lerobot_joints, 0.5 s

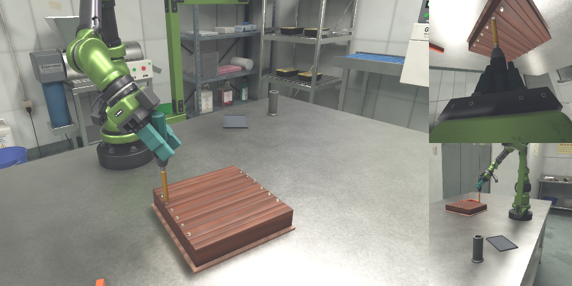R joints 28 3 0 126 37 56 -118, 370 -52 181, 47 41 -78, -65 76 0, 33. Camera 847 -312 432, -72 56 -41, 62 78 -2
{"j1.pos": 28.3, "j2.pos": 2.7, "j3.pos": 0.4, "j4.pos": 126.2, "j5.pos": 36.6, "j6.pos": 56.0, "j7.pos": -117.7, "grip.pos": 35}

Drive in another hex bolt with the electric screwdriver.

{"j1.pos": 28.7, "j2.pos": -0.4, "j3.pos": -0.2, "j4.pos": 128.0, "j5.pos": 35.1, "j6.pos": 57.7, "j7.pos": -117.6, "grip.pos": 0}
